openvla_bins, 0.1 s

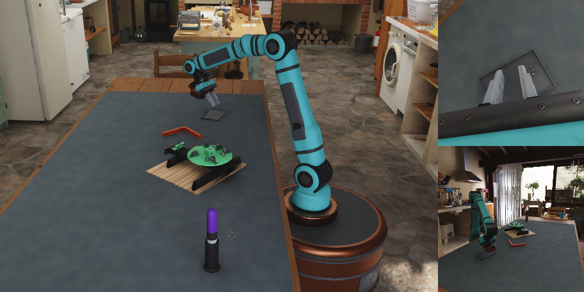R -19 -222 2287, 49 87 1, -58 33 -74, 26. Base. Camera 846, 1 -90 -43

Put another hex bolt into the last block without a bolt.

129 130 136 127 139 132 60 128 128 128
